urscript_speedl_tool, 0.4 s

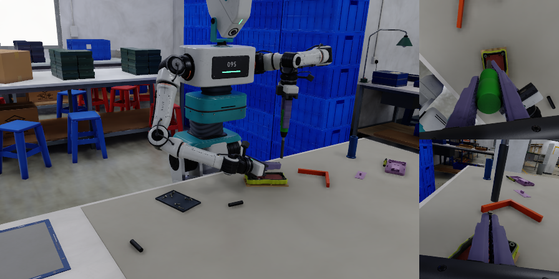R 301 568 1429, 81 21 55, 56 0 -83, 3. L 318 387 1436, 0 100 0, 7 0 -100, 32. Base. Camera 1401, 1 31 95, 100 -3 0

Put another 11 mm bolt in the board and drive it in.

speedl(in_tool([0.006, 0.000, -0.001, 0.00, -0.02, 0.00]), a=5) # right
rq_move(248) # right
speedl(in_tool([0.000, 0.000, 0.000, 0.00, 0.00, 0.00]), a=5) # left
rq_move(255) # left
set_base([0.000, 0.000, 0.000])
